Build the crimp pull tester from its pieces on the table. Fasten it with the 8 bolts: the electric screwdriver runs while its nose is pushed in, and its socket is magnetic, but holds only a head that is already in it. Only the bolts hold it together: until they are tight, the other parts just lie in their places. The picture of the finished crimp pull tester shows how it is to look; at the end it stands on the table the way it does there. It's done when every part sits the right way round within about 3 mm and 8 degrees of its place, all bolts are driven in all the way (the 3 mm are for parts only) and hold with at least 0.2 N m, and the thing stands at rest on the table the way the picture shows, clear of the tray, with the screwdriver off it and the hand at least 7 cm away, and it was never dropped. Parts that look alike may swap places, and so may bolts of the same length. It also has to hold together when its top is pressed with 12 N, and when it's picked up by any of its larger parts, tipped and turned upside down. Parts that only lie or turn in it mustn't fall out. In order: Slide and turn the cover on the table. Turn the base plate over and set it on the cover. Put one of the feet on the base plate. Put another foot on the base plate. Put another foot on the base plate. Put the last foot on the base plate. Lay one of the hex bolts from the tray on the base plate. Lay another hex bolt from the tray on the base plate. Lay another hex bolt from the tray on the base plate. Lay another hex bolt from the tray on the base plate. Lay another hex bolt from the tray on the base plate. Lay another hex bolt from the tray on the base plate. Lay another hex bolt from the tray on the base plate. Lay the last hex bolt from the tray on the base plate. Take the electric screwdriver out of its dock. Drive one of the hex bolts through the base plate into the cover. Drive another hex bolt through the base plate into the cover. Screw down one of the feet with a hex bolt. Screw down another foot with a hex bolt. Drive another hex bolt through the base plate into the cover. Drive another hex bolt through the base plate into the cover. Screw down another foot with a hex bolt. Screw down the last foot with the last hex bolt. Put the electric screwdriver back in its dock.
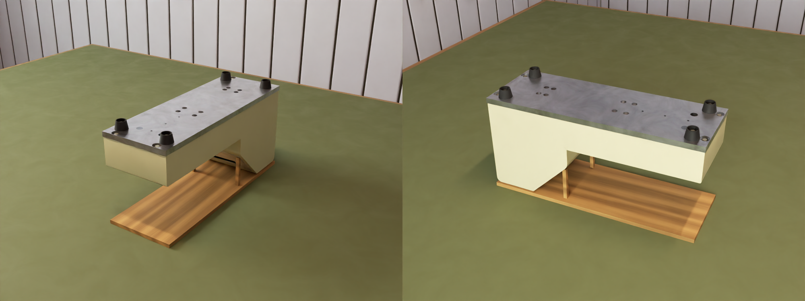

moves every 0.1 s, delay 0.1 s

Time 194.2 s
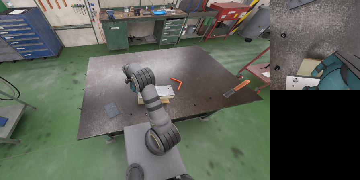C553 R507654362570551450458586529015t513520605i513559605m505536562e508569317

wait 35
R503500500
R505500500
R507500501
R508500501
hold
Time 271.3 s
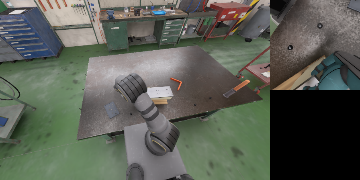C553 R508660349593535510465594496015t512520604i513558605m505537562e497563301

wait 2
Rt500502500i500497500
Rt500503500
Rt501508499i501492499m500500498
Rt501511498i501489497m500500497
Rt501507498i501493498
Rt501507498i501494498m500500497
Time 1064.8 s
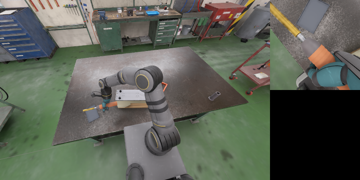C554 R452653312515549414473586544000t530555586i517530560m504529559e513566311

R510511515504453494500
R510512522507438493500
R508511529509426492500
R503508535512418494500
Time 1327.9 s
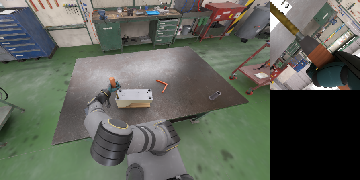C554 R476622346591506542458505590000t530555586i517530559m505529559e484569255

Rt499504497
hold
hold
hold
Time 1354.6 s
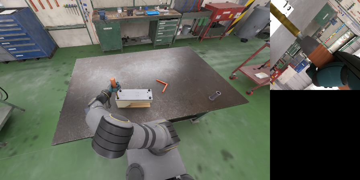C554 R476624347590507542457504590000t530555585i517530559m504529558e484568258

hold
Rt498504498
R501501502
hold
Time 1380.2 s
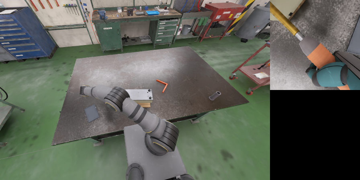C554 R421661367503533594493594467000t530555586i517530559m504529559e480588295

R502502500
hold
hold
hold
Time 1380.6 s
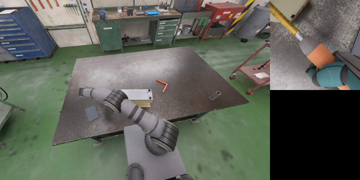C554 R421664367505533594499594467000t530555586i517530559m505529559e478592295

hold
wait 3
R502497501503500500500
R502495502510500500500t498504497
R502493502518501500500
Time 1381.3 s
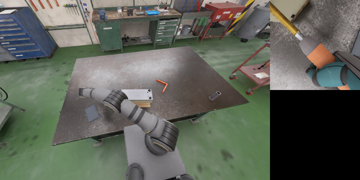C554 R421663367505531595499595469000t530555586i517530559m505529559e478592295

R502491501523501501500
R502490500526501501500
R502489500526501501500
R502490500526501501500
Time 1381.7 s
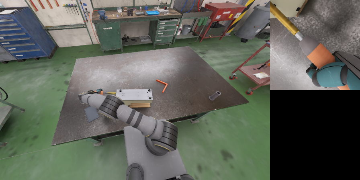C554 R421660368506507600498600493000t530555585i517530559m505529559e474592288

R502490499526501501500
R502490498526501500500t499503498
R502490498526501500500
R502491498523500500500
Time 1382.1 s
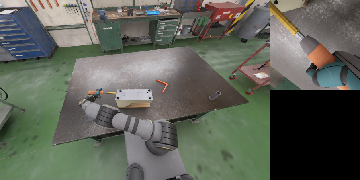C554 R421656367508478597499598522000t530555585i517530559m505529559e470598280

hold
Rt498503499
hold
R502498501501500500500
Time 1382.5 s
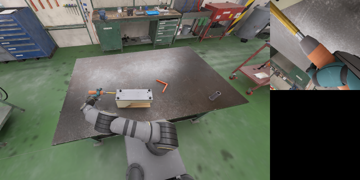C554 R421654366508462592499593538000t530555585i517530559m505529559e468604276

hold
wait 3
Rt499503498
hold
R503501501494499500500m499510488
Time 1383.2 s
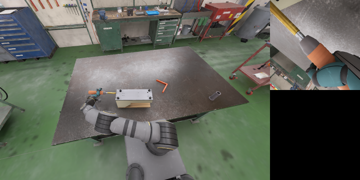C554 R421654366509462592499592539000t530555586i517530559m505529559e468605276

R505503502486499500500
R505505503478498500500
R504506504475498500500m500510488
R503507504473498500500
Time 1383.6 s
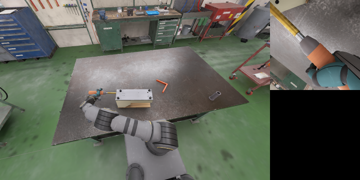C554 R422657367508479597498598521000t530555585i517530559m504529558e470598279

R502507503473498500500
R502507502473497500500m501510488
R502506501473497500500
R502506500473497500500
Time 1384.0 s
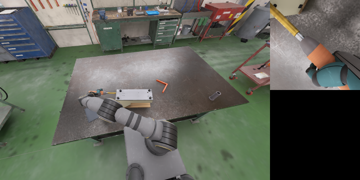C554 R421661367506508599498600492000t530555585i517530559m504529558e474592287

R502506500473498500500
R502505500479498501500
hold
R501499500494498501500
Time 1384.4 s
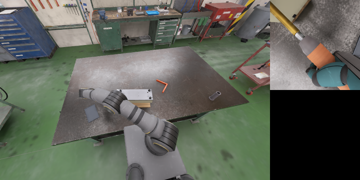C554 R421663367505531595499595469000t530555585i517530559m505529558e478591295

hold
R501498501
hold
hold
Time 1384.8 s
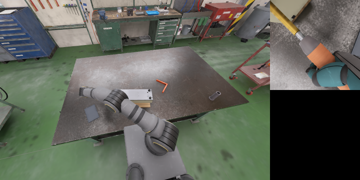C554 R421663367504533594499594467000t530555585i517530559m505529558e478591295

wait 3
Re502500503
hold
Rt498503499
hold
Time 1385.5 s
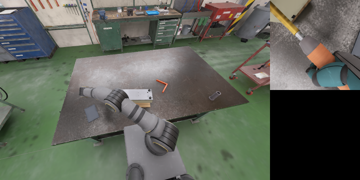C554 R421663367504533594499594467000t530555585i517530559m505529558e479591296

hold
Rt498503498
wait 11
Rt499503498
hold
hold
hold
hold
Rm500510489
hold
hold
Ri501508487
hold
hold
hold
hold
hold
hold
R501498500
R498490500500500501500
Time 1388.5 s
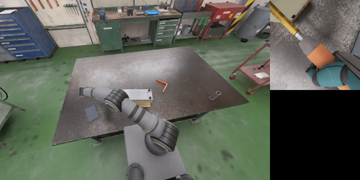C554 R421663367504533594499594467000t530555585i516530559m505529559e479591296

R495479501500501501500
R494470503503504504500
R496466507505509507500
R500468510508513511500m500510488
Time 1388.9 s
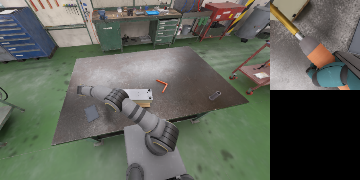C554 R420657368505532595496595469000t530555585i516530559m505529559e479590296

R503472512510515512500t498503499
R506476512511515513500i502508487
R508477511511515513500
R510477510511515513500
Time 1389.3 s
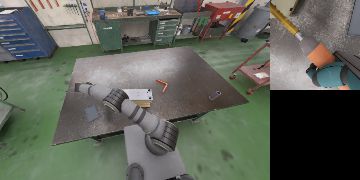C554 R421648372517522596479596482000t530555586i516530559m505529558e479588294

R512478508510516513500t499502499
R513478507510516513500t499501499
R514479505510516513500
R516479504511516513500t499501499
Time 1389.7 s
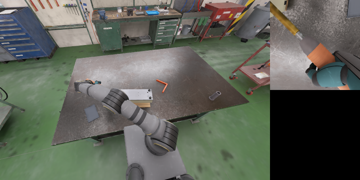C554 R425641374532514594463593499000t530554586i517530559m505529558e479585291

R517479503511516513500
R518479502511516514500
R518480500510515513500
R520480499510515513500
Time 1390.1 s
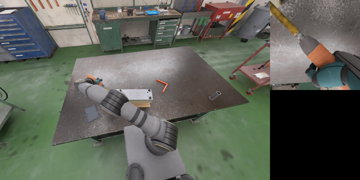C554 R432633375548508587450584520000t530554586i517530559m505529558e479580287

R521481497510516513500
R523482496511516513500
R523484494511516513500
R523484493511516513500
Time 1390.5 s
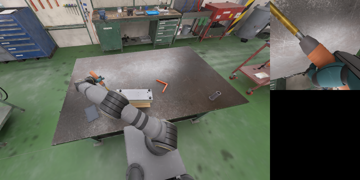C554 R438628374560505580444574537000t530554586i517530559m505529558e480578284

R523485491510516513500
R523485490510516513500
R522487487510516514500
R521488486511516514500
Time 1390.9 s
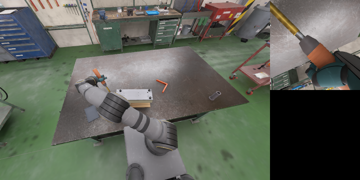C554 R446623370574506567443558558000t530554586i517530559m505529558e481574278

R522489484511516513500
R522491483511516513500
R522492482510516513500
R522494481510516513500
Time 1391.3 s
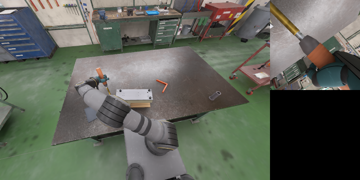C554 R453620364582510556446544572000t530554586i517530559m505529558e482572275

R521496480510516513500
R518497482509514512500i501509487
R514499485508511510500
R509499490505507506500t498502499
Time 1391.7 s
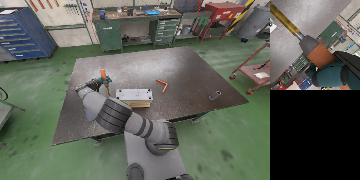C554 R459620357589516543454528584000t530554586i517530559m505529558e483570271

R505500495502504503500
hold
hold
Rt498503499
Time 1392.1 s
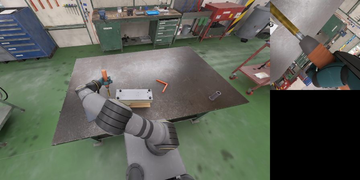C554 R461620355590518539457523587000t529554586i516530559m504529558e483569270

R501499500500500501500
hold
Rt498503498
hold
hold
hold
Rt498504498
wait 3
Ri502508487
Rt498504497
hold
hold
Rt500501499
hold
Rt500501500
Rt499501500
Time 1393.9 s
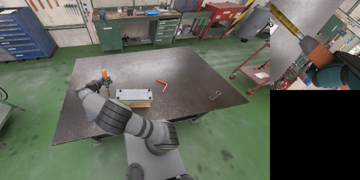C554 R461620355590518539457523588000t530554585i517530559m504529558e483569270

hold
hold
Rt498502499
hold
Rt498503499
Rt499502499
hold
Rt499501499
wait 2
Rt499502499
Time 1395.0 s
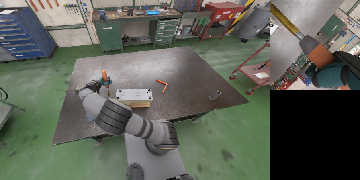C554 R461620355590518539457523588000t530553586i517530559m504529558e483569270

hold
Rm501510489
Rt498503499
hold
Rt499502499m500510489
hold
Rt499501499
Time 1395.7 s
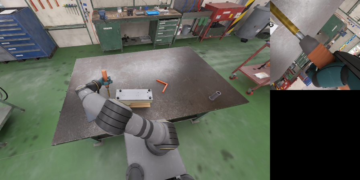C554 R461620355590518539457523588000t530554586i517530559m505529559e483569270

R505499504
R514499511
R523499520
R531499527
R534499530500500501500
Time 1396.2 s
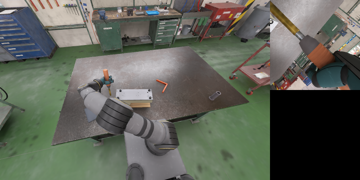C554 R465620359590518539458523588000t530553586i517530559m505529559e485568271

R536499532
R534499531
R529501528m499510489
R521502521
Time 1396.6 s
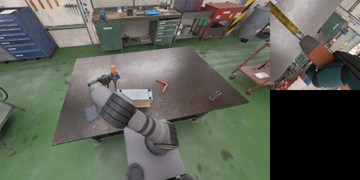C554 R476620369590518539458523588000t530553586i517530559m505529558e487566275

Ri501509488
R506500505
hold
Rt499502499
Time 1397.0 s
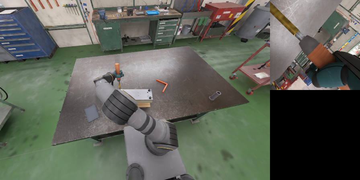C554 R480621373590518539458523588000t530553586i516530559m504530558e487566276

hold
Rt499503499m501510488
hold
hold
hold
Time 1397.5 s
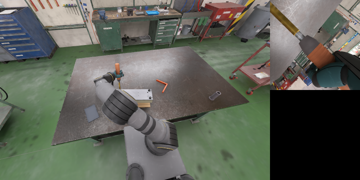C554 R480621373590518539457523588000t530554586i516530559m505530558e487566276

Rt498503498
hold
Rt498504498
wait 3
Ri502508487
Rt498504497
hold
Rt499502498
Rt500501499
hold
Rt499501500
hold
Rm499510488
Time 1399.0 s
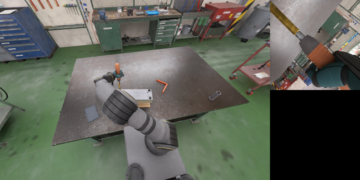C554 R480621373590518539457523588000t530554586i517530559m505529558e487566276

hold
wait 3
R501500501i501508487
R501501501
R501502502m501510489
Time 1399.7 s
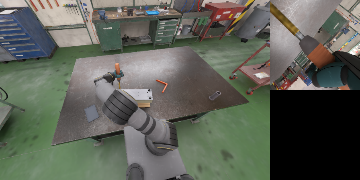C554 R480621373590518539457523588000t530553586i517530559m504529558e487566276

R501502501
R501502501t499502499
R501502500
R501502500t498503498
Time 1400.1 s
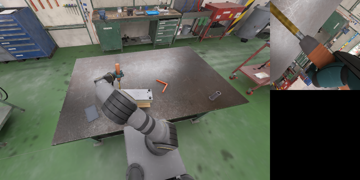C554 R480622373590518539457523588000t530553586i516530559m505529558e487567277

R502502500
R502502500
R502503500
R501503500t498503498
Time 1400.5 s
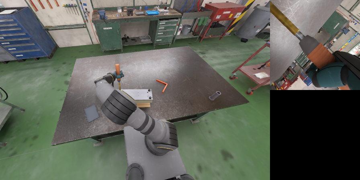C554 R480623373590518539457523588000t529554586i516530559m505529558e486567277

Rt498504498
R501499500
hold
hold
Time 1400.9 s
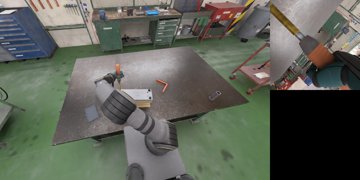C554 R480623373590519539457523588000t529554586i516530559m505529558e486567277

Rm500510488
hold
Rt499504498
R501499501
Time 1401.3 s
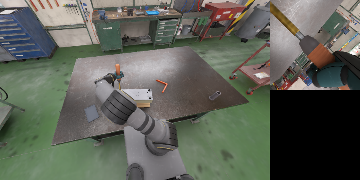C554 R480623373590518539457523588000t529554586i516530559m505529558e486567277

hold
R501499502
R501499502t498505497
R501499502
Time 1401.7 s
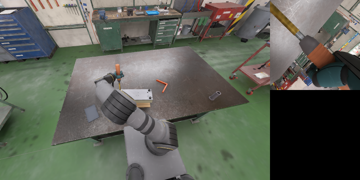C554 R480623373590518539457523588000t529554586i516530559m505529558e486567277

R501500502
R501499502
R501499502
R502499502
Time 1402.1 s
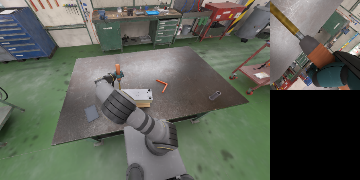C554 R480623374590518539457523588000t529555586i516530559m505529558e486568277

R502499502t498505496i502508487
R502500502
R501499502
R501499503m499510488
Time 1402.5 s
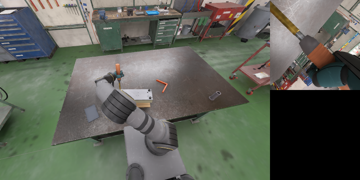C554 R480623374590518539457523588000t529555585i517530559m505529558e486568277

hold
R502500503t499502499
Rt500501500
R502499502t500500501
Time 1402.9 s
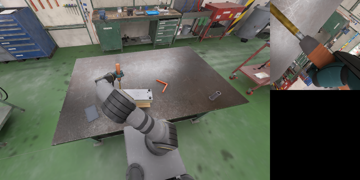C554 R480623375590518539457523588000t529555585i517530559m504529558e486568278

Rt499501500m500510489
R501499502
R501499502m501510489
R501499500501500500500
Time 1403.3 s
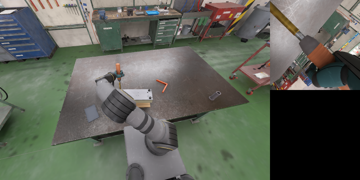C554 R481623375590518539457523588000t530553587i517530559m504529558e486568278

R500498495504500500500t498503498
R499497489507500499500
R499497485509500499500
R498498484510500499500
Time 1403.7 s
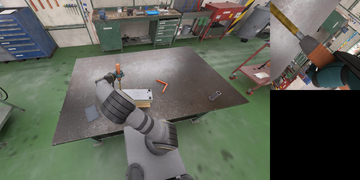C554 R480622374590517540457520588000t529554586i517530559m505530558e485568277

R499499484510500499500t499502499
R498499483510500499500
R498499483510500498500t499501499
R498499485509501498500
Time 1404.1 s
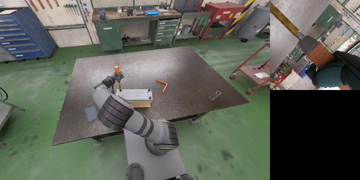C554 R479621368590510542457509590000t529554586i517530559m505529558e484569271

R499500490m500510488
hold
hold
hold
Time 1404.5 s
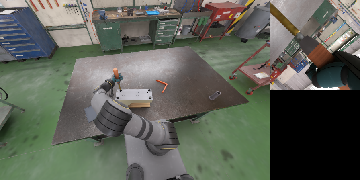C554 R479621365591507542458504591000t529553586i517530559m505529558e483570269

hold
hold
Ri501509487m500510489
hold
hold
R501500501
hold
hold
R501500500
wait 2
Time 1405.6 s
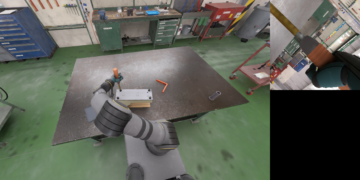C554 R479621365591506541458503591000t529553586i516530559m505529558e483570269

hold
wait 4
R501499501e503497503
R501493501
R501488501
